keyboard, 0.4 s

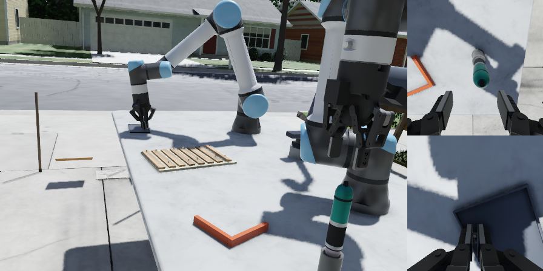R -250 407 1613, 18 98 -2, -97 18 15, 6. L 257 165 564, 0 100 0, 31 0 -95, 56. Camera 443, 2 26 96, 100 -7 0

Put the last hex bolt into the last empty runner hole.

R> d14 r35 s58 k8 q10 l4 x5
